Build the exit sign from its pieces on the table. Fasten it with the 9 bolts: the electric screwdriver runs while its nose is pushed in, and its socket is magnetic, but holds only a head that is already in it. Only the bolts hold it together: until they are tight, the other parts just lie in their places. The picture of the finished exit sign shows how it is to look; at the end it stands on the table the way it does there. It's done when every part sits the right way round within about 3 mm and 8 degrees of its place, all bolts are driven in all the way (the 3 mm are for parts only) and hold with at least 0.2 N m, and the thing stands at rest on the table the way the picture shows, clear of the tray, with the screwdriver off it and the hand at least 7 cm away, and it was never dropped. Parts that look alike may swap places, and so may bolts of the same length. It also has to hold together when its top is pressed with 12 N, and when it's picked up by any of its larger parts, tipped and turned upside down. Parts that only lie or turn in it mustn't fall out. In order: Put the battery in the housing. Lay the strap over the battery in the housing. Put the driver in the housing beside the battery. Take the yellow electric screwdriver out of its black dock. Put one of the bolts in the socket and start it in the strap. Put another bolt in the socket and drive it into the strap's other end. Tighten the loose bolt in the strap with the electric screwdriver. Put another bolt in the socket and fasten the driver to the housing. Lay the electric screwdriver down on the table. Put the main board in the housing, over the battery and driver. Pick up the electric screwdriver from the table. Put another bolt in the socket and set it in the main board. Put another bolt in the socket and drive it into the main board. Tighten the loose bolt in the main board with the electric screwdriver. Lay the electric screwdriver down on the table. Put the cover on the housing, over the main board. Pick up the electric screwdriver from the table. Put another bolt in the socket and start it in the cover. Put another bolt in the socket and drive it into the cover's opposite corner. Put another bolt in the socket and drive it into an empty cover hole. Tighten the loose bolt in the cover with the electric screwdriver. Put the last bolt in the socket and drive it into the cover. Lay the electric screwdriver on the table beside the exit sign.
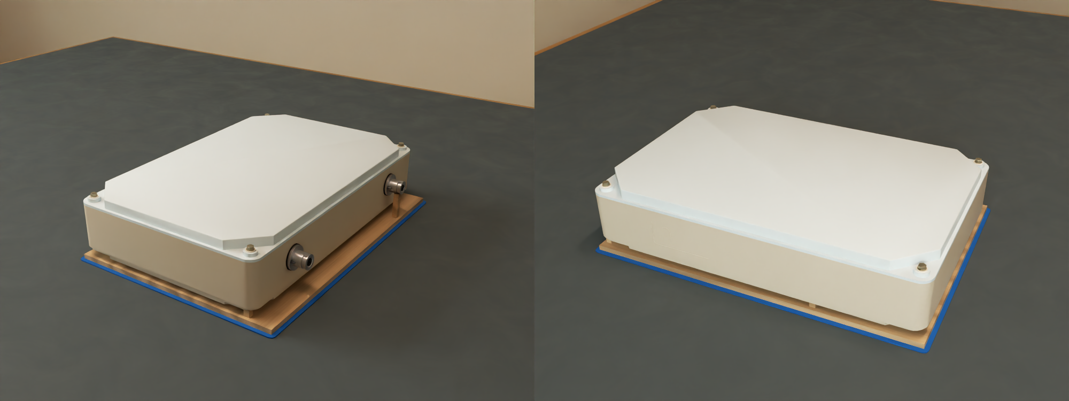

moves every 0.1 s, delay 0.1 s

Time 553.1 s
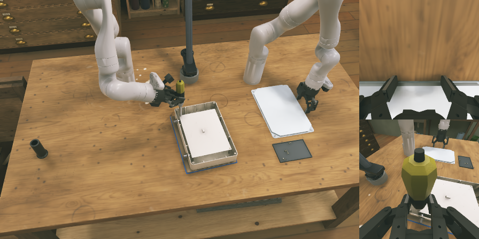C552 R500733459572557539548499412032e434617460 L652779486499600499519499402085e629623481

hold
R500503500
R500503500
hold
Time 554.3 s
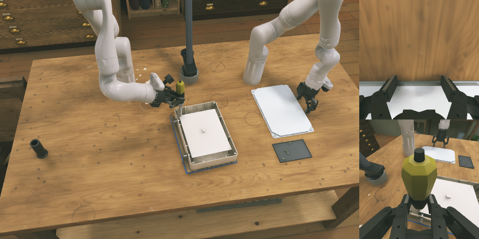C552 R500734459572557539548499412032e434617459 L652779486499600499519499402085e629623481

hold
R500504500
hold
hold
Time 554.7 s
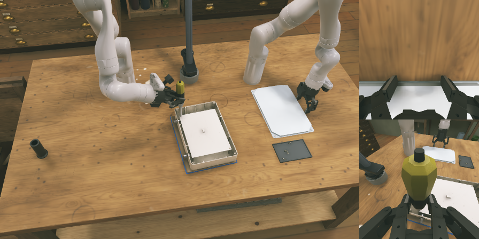C552 R500734459572557539548499412032e434617459 L652779486499600499519499402085e629623481

hold
hold
hold
hold
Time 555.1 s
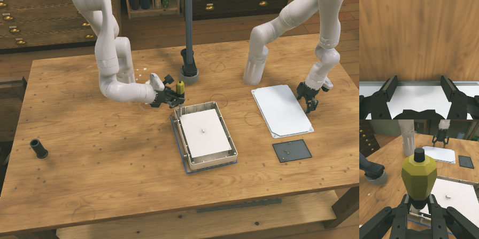C552 R500734459572557539548499412032e434617459 L652779486499600499519499402085e629623481

hold
R500504500
hold
hold
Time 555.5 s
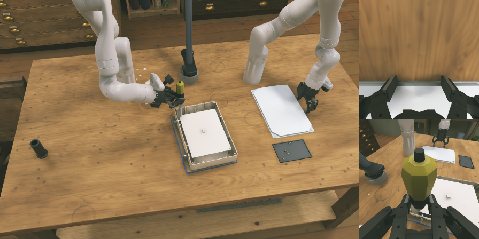C552 R500734459572557539548499412032e434617458 L652779486499600499519499402085e629623481

hold
hold
hold
hold
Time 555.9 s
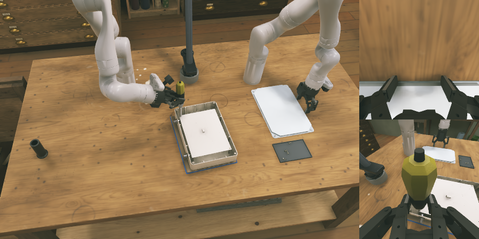C552 R500734459572557539548499412032e434618458 L652779486499600499519499402085e629623481

hold
hold
hold
hold
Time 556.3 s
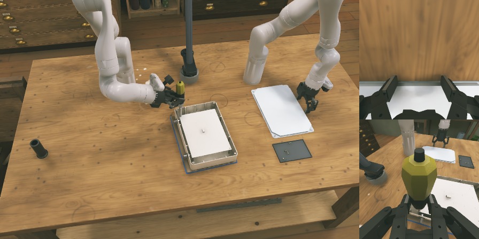C552 R500735459572557539548499412032e434618458 L652779486499600499519499402085e629623481

hold
hold
hold
hold
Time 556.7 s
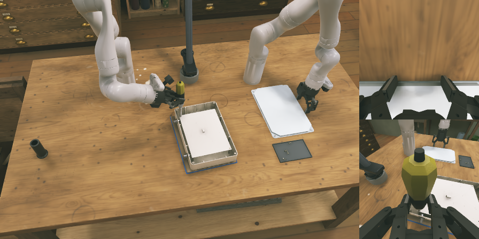C552 R500735459572557540549499413032e434618458 L652779486499600499519499402085e629623481

hold
hold
hold
R500503500
